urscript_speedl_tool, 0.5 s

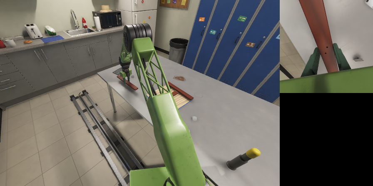R -135 699 940, 0 100 0, 74 0 67, 40. Base. Head -5 42. Camera 748, 0 67 74, 100 0 0

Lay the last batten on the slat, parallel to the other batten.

speedl(in_tool([-0.127, 0.036, -0.029, 0.00, 0.00, 0.03]), a=5)
rq_move(182)
set_base([0.000, 0.000, 0.000])
set_head([0.00, 0.00])
